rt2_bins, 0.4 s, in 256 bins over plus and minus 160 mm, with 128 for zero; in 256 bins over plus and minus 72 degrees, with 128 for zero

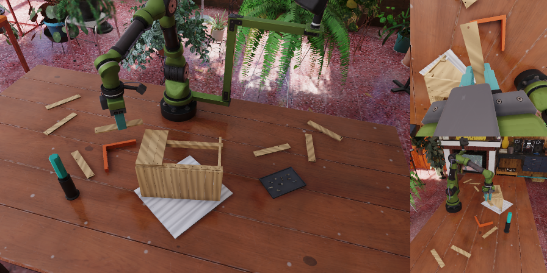R 368 -76 215, 0 1 -100, -83 -56 -1, 26. Camera 1028 377 887, -70 -17 -70, -25 97 2

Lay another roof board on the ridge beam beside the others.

0 137 198 127 128 128 186 201
